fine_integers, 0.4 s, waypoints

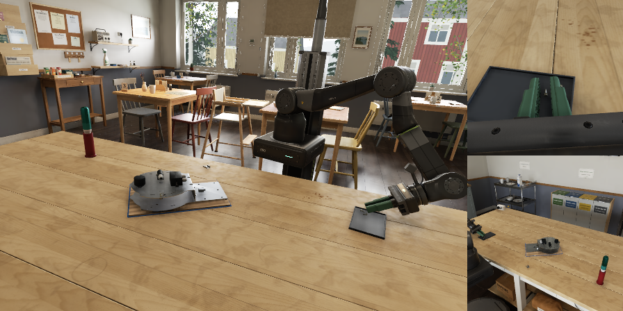R 378 427 794, 30 -82 -48, -94 -34 -1, 13. Base. Camera 1284 478 1227, -79 -50 -34, -55 83 5
37836,42692,79369,18734,-13253,11122,1273,0,0,0

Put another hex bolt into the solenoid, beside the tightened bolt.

37926,42708,77737,18728,-13231,11124,1271,1,1,1
